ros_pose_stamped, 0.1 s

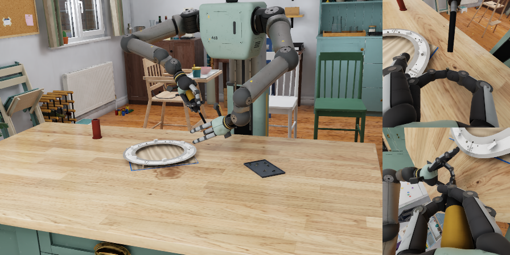R 477 62 187, 25 73 -63, -22 -59 -77, 21, tips 0 -3 143, 23 -7 140, 0 36 147, -23 -9 140. L 510 140 76, -30 -82 -48, -94 34 0, 0, tips 0 9 129, 23 -78 145, 0 -5 131, -23 -85 143. Base. Camera 1987 1095 622, -78 -56 -28, -57 82 -4
right_pose: {position: {x: 0.4771, y: 0.0625, z: 0.1868}, orientation: {x: -0.891, y: 0.154, z: -0.065, w: 0.423}}
right_gripper: {position: 0.0213}
right_thumb: {thumb_x: 0.0000, thumb_y: -0.0029, thumb_z: 0.1434}
right_index: {index_x: 0.0230, index_y: -0.0074, index_z: 0.1402}
right_middle: {middle_x: 0.0000, middle_y: 0.0361, middle_z: 0.1468}
right_ring: {ring_x: -0.0230, ring_y: -0.0087, ring_z: 0.1403}
left_pose: {position: {x: 0.5098, y: 0.1403, z: 0.0758}, orientation: {x: 0.494, y: -0.706, z: 0.290, w: 0.417}}
left_gripper: {position: 0.0000}
left_thumb: {thumb_x: 0.0000, thumb_y: 0.0092, thumb_z: 0.1288}
left_index: {index_x: 0.0230, index_y: -0.0776, index_z: 0.1450}
left_middle: {middle_x: 0.0000, middle_y: -0.0046, middle_z: 0.1306}
left_ring: {ring_x: -0.0230, ring_y: -0.0847, ring_z: 0.1427}
base: {forward: 0.0000, left: 0.0000, turn_left: 0.000}

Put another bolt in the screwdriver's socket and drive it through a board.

right_pose: {position: {x: 0.4770, y: 0.0623, z: 0.1874}, orientation: {x: -0.891, y: 0.154, z: -0.065, w: 0.422}}
right_gripper: {position: 0.0062}
right_thumb: {thumb_x: 0.0000, thumb_y: 0.0141, thumb_z: 0.1332}
right_index: {index_x: 0.0230, index_y: -0.0073, index_z: 0.1403}
right_middle: {middle_x: 0.0000, middle_y: 0.0080, middle_z: 0.1392}
right_ring: {ring_x: -0.0230, ring_y: -0.0083, ring_z: 0.1405}
left_pose: {position: {x: 0.5044, y: 0.1337, z: 0.0819}, orientation: {x: 0.494, y: -0.705, z: 0.290, w: 0.417}}
left_thumb: {thumb_x: 0.0000, thumb_y: 0.0044, thumb_z: 0.1257}
left_index: {index_x: 0.0230, index_y: -0.0782, index_z: 0.1449}
left_middle: {middle_x: 0.0000, middle_y: 0.0021, middle_z: 0.1272}
left_ring: {ring_x: -0.0230, ring_y: -0.0887, ring_z: 0.1399}
